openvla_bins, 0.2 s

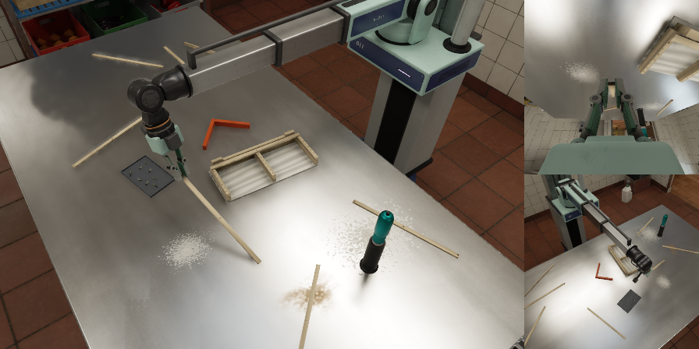R -214 -3 1136, 27 80 54, 67 -55 49, 11. Base. Camera 987, 0 -66 -75

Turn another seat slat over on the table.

120 147 156 150 111 143 24 128 128 128
